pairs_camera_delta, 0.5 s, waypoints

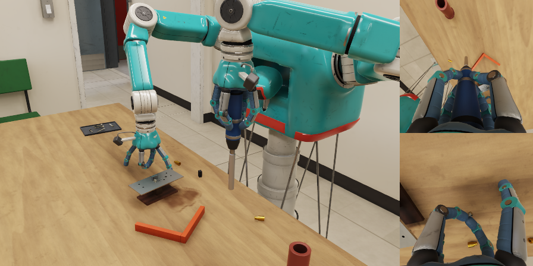R -163 107 1127, -1 92 39, 31 -36 88, 0, tips 0 -5 111, 76 0 122, 0 6 111, -75 0 121. L 67 -22 716, 0 92 40, -55 33 -77, 23, tips 0 17 122, 18 0 122, 0 -20 122, -19 0 122. Base. Camera 1315, 1 -92 -38

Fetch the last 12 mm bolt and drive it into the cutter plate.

R: position x=-20 y=-94 z=+11 rotation rx=-2.0 ry=+7.2 rz=+2.5 thumb thumb_x=+0 thumb_y=+5 thumb_z=-3 index index_x=+0 index_y=+0 index_z=-1 middle middle_x=+0 middle_y=-9 middle_z=-7 ring ring_x=+0 ring_y=+0 ring_z=+0 | L: position x=-74 y=-35 z=+71 rotation rx=+9.5 ry=+6.6 rz=+3.6 grip=-15 thumb thumb_x=+0 thumb_y=-28 thumb_z=-21 index index_x=-37 index_y=+5 index_z=-31 middle middle_x=-2 middle_y=+37 middle_z=-31 ring ring_x=+39 ring_y=+5 ring_z=-34 | base forward=+0 left=+0 turn_left=+0.0
